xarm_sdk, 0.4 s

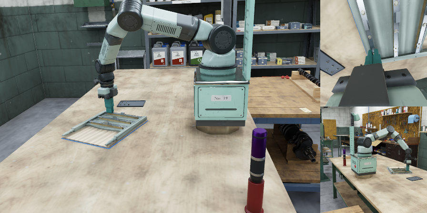R 519 -100 801, -1 0 -100, 38 93 0, 5. Camera 81 1213 1284, 13 -93 -33, -99 -12 -5
arm.set_servo_cartesian([519.3, -99.5, 800.8, -179.7, -0.3, 157.7])
arm.set_gripper_position(43)

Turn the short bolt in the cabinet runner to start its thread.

arm.set_servo_cartesian([519.3, -99.5, 802.8, -179.8, -0.3, 157.7])
arm.set_gripper_position(124)
